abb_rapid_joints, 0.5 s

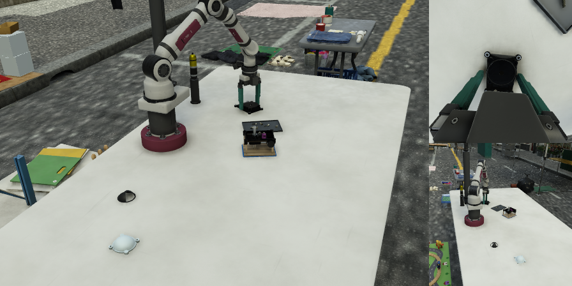R joints -64 49 93 -11 44 83, 191 397 780, 0 0 -100, -51 -86 0, 78. Camera 815 -1242 1535, -39 79 -47, 91 42 -4
MoveAbsJ [-64.2,48.8,93.2,-11.1,44.1,83.2], vmax, fine, tool0;
g_MoveTo 77.6;

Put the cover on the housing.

MoveAbsJ [-64.2,49.9,93.0,-10.8,43.1,83.4], vmax, fine, tool0;
